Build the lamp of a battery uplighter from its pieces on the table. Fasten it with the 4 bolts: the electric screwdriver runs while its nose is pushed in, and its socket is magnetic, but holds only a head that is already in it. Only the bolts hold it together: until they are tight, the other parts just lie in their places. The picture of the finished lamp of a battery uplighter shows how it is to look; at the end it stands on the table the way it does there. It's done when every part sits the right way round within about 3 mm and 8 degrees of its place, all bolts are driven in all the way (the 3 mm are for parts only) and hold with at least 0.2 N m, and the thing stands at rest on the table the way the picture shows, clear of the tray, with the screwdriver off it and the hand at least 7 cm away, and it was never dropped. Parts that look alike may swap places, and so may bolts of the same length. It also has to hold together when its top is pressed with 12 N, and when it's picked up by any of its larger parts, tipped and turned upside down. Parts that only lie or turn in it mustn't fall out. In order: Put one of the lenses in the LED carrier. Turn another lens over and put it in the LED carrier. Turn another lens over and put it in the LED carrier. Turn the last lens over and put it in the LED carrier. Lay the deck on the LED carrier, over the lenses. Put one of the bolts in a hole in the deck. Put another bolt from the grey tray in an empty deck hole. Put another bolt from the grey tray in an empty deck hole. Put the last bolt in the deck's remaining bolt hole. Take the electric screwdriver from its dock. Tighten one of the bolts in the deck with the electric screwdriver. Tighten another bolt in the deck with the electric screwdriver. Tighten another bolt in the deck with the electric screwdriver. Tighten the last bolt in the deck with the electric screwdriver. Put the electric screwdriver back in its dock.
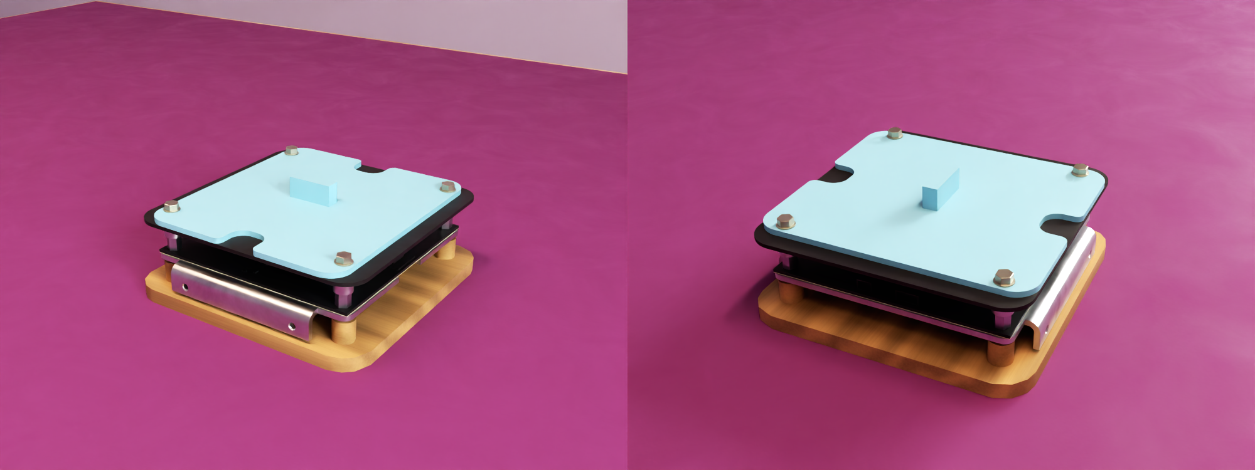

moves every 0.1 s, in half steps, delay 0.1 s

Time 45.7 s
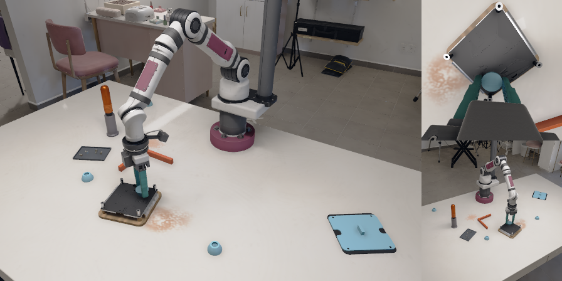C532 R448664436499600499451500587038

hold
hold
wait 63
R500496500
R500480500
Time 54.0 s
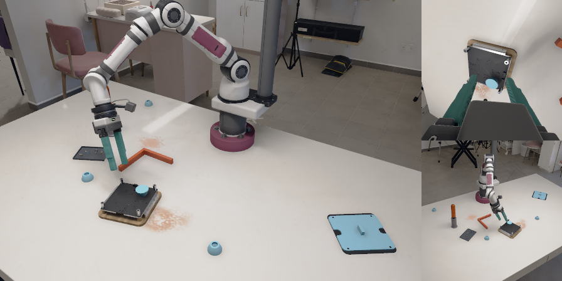C532 R430647445521589459527535590054

R472496513487532484500
R472498515487532484500
R470498516485530484500
R470498516485530486500
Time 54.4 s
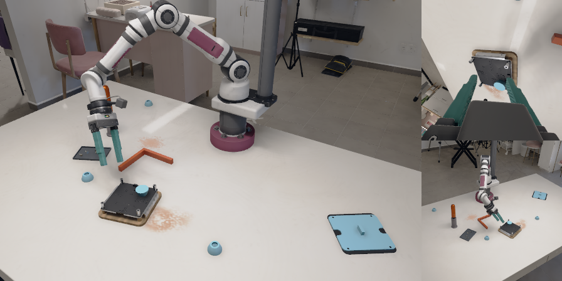C532 R424647448521582446552538577054

R470498516487532486500
R470498516487532484500
R468500516487530484500
R468502516487530484500
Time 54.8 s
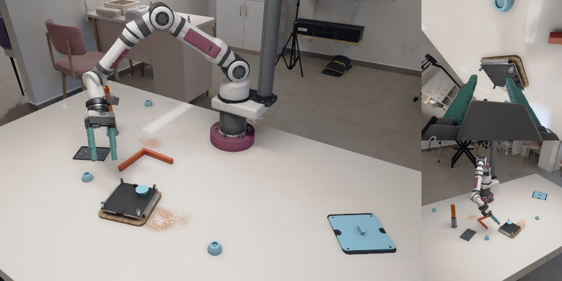C532 R417646451516573433572538558054

R470504516487532484500
R472506515487532486500
R470508516487530486500
R470510514487530484500
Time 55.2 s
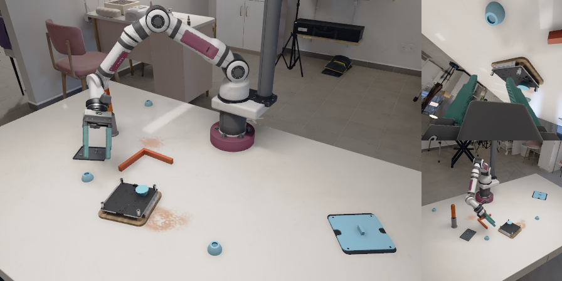C532 R410647455507565424587533536054

R470512514487532484500
R472514515485532486500
R474516515487532486500
R474518513487532484500
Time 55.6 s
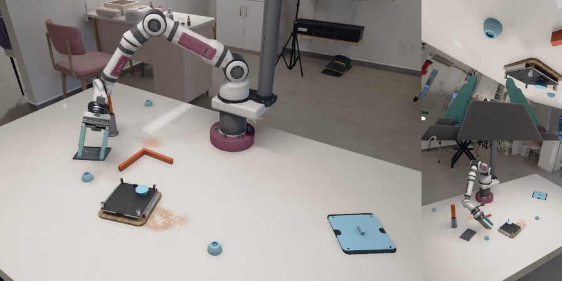C532 R404650458496556417596524511054

R474522511487532484500
R477524510487530484500
R481528509487530486500
R481538507487530486500
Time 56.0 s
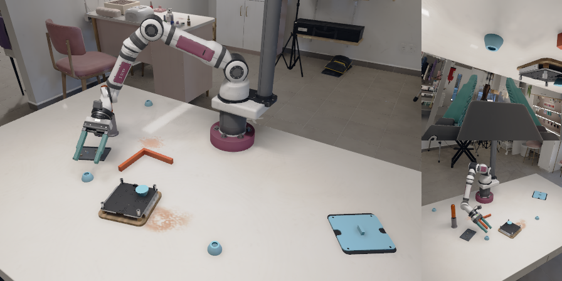C532 R398655461483549415598511487054

R483546505490528488500
R491542504493518493500
R498534502497508496500
R500520500
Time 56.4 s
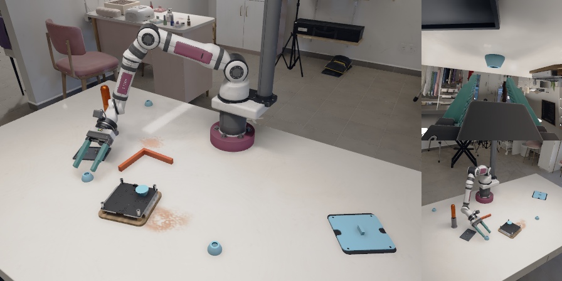C532 R395664462471544415595501469054

hold
hold
hold
hold
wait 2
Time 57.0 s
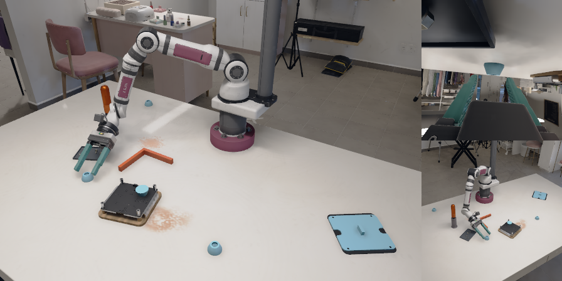C532 R395666462471544415595500467054

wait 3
R500510500
R502520500
R502524502
R500524502
R500516502
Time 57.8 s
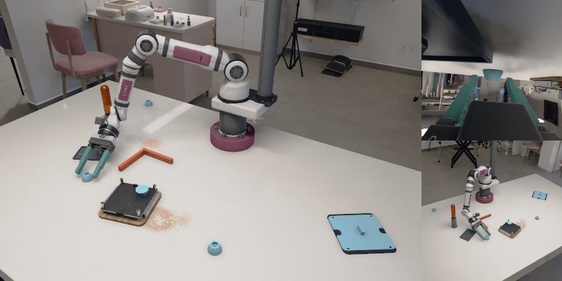C532 R396670463471544415595500468054

hold
R500500500
R500500500500500500478
hold
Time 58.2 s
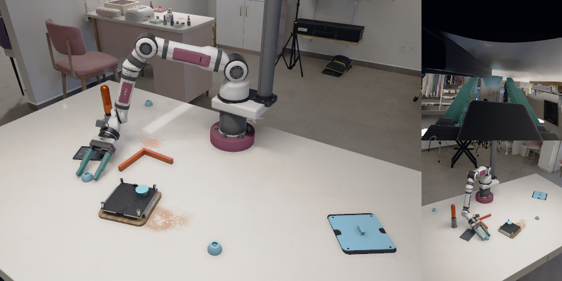C532 R396671463471544415595500468054

hold
hold
hold
R500500500500500500494
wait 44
R500498500
R500480500
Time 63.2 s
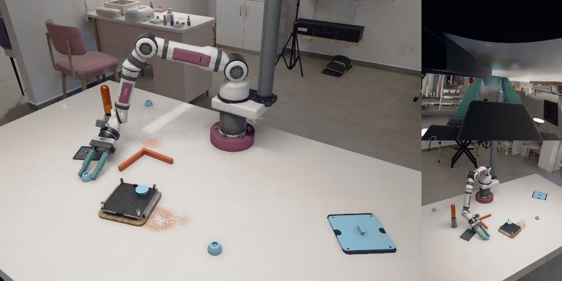C532 R396671463471544415595500468037

R502460500502500500500
R506438499510498500500
R510424498519494503500
R516428497527490503500
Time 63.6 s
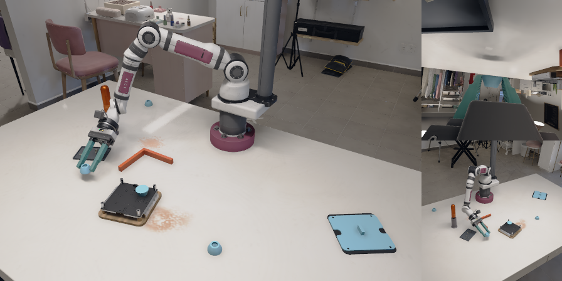C532 R396661463471549418595503468037

R521438494533488502500
R529444493535488502500
R539448489535488504500
R547454488535488504500
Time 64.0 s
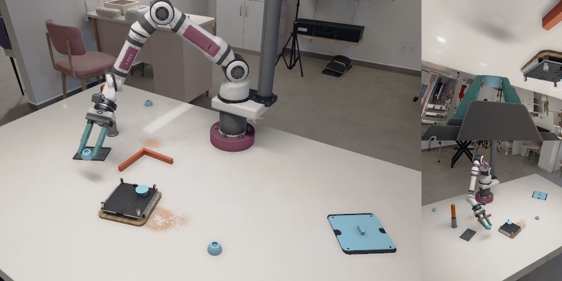C532 R402647462475566429597512477037

R551460489537488501500
R557468488537488501500
R560476485535490504500
R562486485535490504500
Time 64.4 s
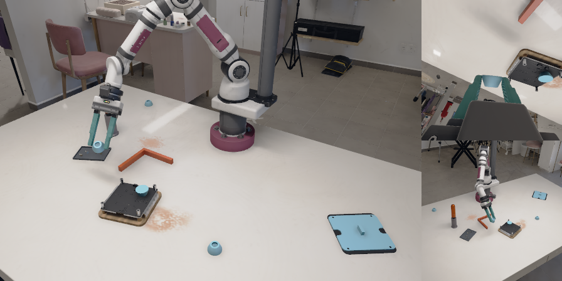C532 R413639459477582448597520489037

R566492482537488501500
R564496482537488501500
R564500484535488502500
R562502483535490504500
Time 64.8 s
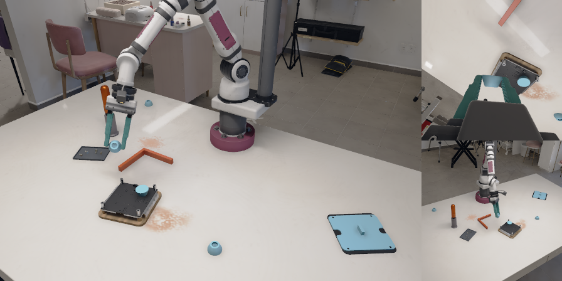C532 R427637455478592469597524502037

R562504481537490503500
R562502483537490503500
R564500482535490502500
R564500484535490502500
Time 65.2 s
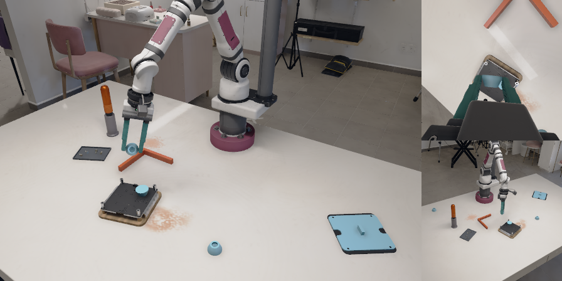C532 R441638451476597493595525516037

R564500484535490504500
R564506484535490504500
R566510482537490501500
R564516482537490501500
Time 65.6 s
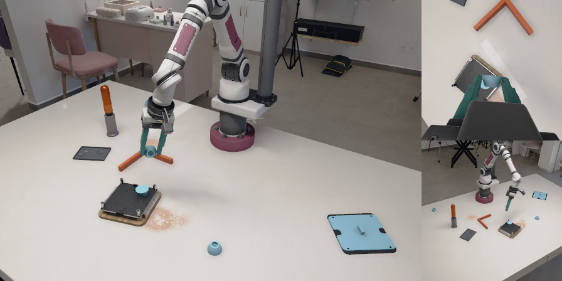C532 R454638448472595516593523530037

R562520485535490502500
R557528488535490502500
R553536488535490502500
R543544488535490502500
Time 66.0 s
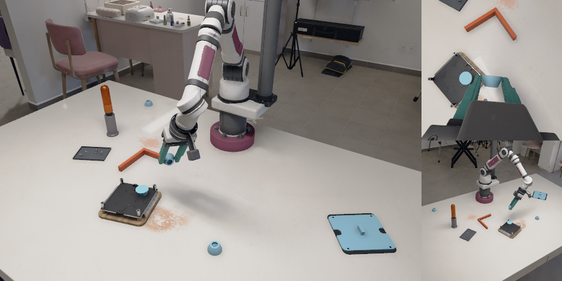C532 R467643444467586539590515542037

R535550492535490502500
R529556493533490502500
R521562494531490503500
R514568498525492502500
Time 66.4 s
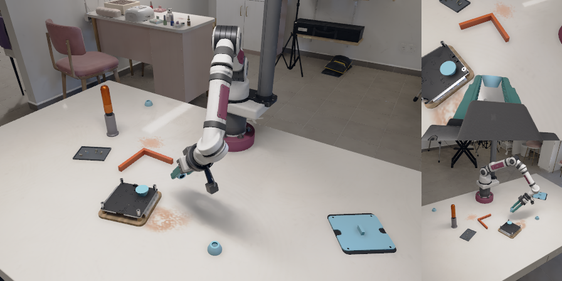C532 R475654442462572558586505551037

R510570500516494501500
R504558499
R500538500
R500518500
